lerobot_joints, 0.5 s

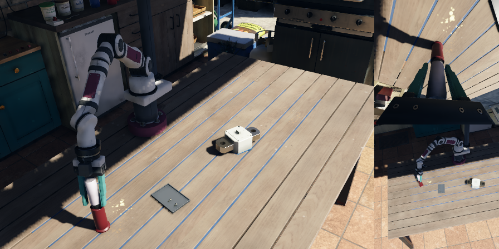R joints 64 48 74 -8 49 -19, 263 -502 116, 18 -24 -96, 86 50 3, 44. Camera 943 -900 860, -52 65 -56, 80 60 -4
{"j1.pos": 63.6, "j2.pos": 47.9, "j3.pos": 73.7, "j4.pos": -8.2, "j5.pos": 48.7, "j6.pos": -19.3, "grip.pos": 55}

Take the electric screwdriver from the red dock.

{"j1.pos": 63.7, "j2.pos": 48.0, "j3.pos": 73.5, "j4.pos": -8.0, "j5.pos": 48.9, "j6.pos": -19.5, "grip.pos": 0}
